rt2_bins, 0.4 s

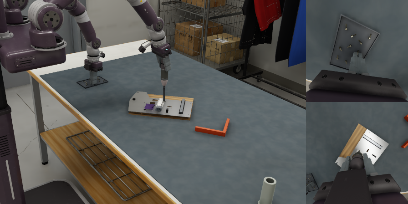R 609 -204 204, 29 -1 -96, -5 -100 0, 39. L 435 204 16, -6 -1 -100, 28 -96 0, 2. Base. Camera -422 -1491 845, 54 71 -45, 81 -59 2

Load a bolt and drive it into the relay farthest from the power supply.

0 127 128 135 128 128 128 177 128 128 128 128 128 128 255 128 128 128
